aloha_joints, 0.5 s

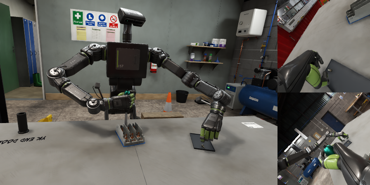R joints 56 42 -89 90 4 51 142, 375 -2 199, -68 73 8, 74 66 14, 0, tips 35 64 103, 20 38 68, 6 37 68, -9 33 63, -22 31 61. L joints 58 34 -48 43 87 -63 -59, 626 304 40, 0 0 -100, -62 78 0, 15, tips 18 -26 106, 18 -68 107, 6 -44 74, -10 -40 66, -21 -39 60. Torso joints 405. Base. Camera 1237 -176 441, -94 22 -25, 21 98 6
[1.019, 0.587, -0.844, 0.751, 1.526, -1.106, -1.038, 0.16, 0.018, -0.026, 0.106, 0.018, -0.068, 0.107, 0.006, -0.044, 0.074, -0.010, -0.040, 0.066, -0.021, -0.039, 0.060, 0.985, 0.730, -1.547, 1.569, 0.065, 0.895, 2.472, 0.00, 0.035, 0.064, 0.103, 0.020, 0.038, 0.068, 0.006, 0.037, 0.068, -0.009, 0.033, 0.063, -0.022, 0.031, 0.061, 0.405, 0.000, 0.000, 0.000]

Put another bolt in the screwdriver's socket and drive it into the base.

[1.032, 0.500, -0.820, 0.546, 1.558, -1.115, -1.246, 0.16, 0.018, -0.026, 0.106, 0.018, -0.068, 0.107, 0.006, -0.044, 0.074, -0.010, -0.040, 0.065, -0.021, -0.039, 0.059, 0.988, 0.731, -1.548, 1.572, 0.063, 0.891, 2.472, 0.00, 0.034, 0.064, 0.102, 0.021, 0.047, 0.057, 0.005, 0.045, 0.055, -0.010, 0.043, 0.054, -0.023, 0.041, 0.047, 0.405, 0.000, 0.000, 0.000]
